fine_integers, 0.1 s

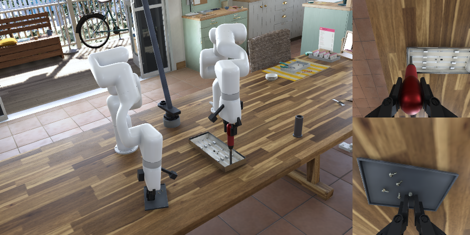R 499 -426 30, -5 -15 -99, 96 -29 0, 10. L 547 -27 210, 0 0 -100, -100 6 0, 35. Camera 1476 -857 920, -76 46 -46, 55 83 -8
49873,-42609,3009,24433,18121,-1928,1014,54695,-2698,21022,21554,-22853,97,3464

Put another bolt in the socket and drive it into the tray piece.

49785,-42540,2817,24441,18151,-1969,1010,54809,-2596,20922,21497,-22811,30,0
